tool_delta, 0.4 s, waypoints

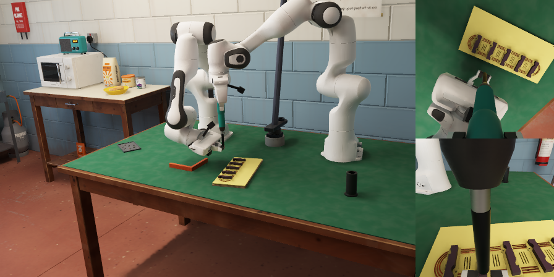R 17 636 1836, 88 26 -41, -42 1 -91, 10. L 29 442 1832, 0 100 0, 6 0 -100, 34. Camera 729, -2 30 95, 100 7 0

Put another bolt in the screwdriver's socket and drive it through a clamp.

R489494441500498501500 L524491494499499501467
